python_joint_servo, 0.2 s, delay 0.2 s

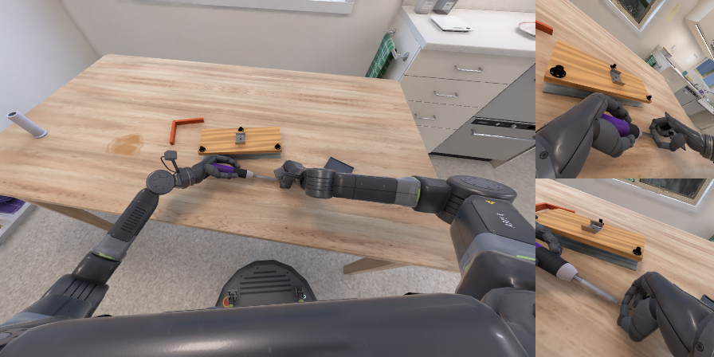R joints 59 44 -87 118 18 -61 100, 446 -74 -3, 5 37 -93, 100 -9 2, 0, tips 18 38 106, 19 51 108, 7 44 67, -10 41 59, -21 41 54. L joints 17 35 -24 102 87 -42 34, 460 83 55, -15 -94 -29, -98 10 19, 22, tips 15 -27 124, 23 -62 125, 6 -65 125, -11 -43 56, -22 -41 51. Torso joints 244. Base. Head -3 53. Camera 107 -4 558, 53 -4 -85, -6 -100 1
right.servo_j([1.037, 0.766, -1.516, 2.060, 0.311, -1.070, 1.753])
right.gripper.move(0.000)
right.move_thumb(0.018, 0.038, 0.106)
right.move_index(0.019, 0.051, 0.108)
right.move_middle(0.007, 0.044, 0.067)
right.move_ring(-0.010, 0.041, 0.059)
right.move_little(-0.021, 0.041, 0.054)
left.servo_j([0.295, 0.617, -0.421, 1.774, 1.523, -0.741, 0.598])
left.gripper.move(0.022)
left.move_thumb(0.015, -0.027, 0.124)
left.move_index(0.023, -0.062, 0.125)
left.move_middle(0.006, -0.065, 0.125)
left.move_ring(-0.011, -0.043, 0.056)
left.move_little(-0.022, -0.041, 0.051)
torso.move(0.244)
base.move(0.000, 0.000, 0.000)
head.move(-0.059, 0.922)

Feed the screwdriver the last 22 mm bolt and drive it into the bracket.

right.move_thumb(0.018, 0.041, 0.105)
right.move_index(0.020, 0.048, 0.106)
right.move_little(-0.021, 0.040, 0.054)
left.servo_j([0.297, 0.619, -0.423, 1.776, 1.517, -0.741, 0.604])
left.gripper.move(0.007)
left.move_thumb(0.017, -0.051, 0.116)
left.move_index(0.021, -0.051, 0.121)
left.move_middle(0.006, -0.054, 0.120)
left.move_ring(-0.010, -0.043, 0.056)
left.move_little(-0.021, -0.041, 0.052)
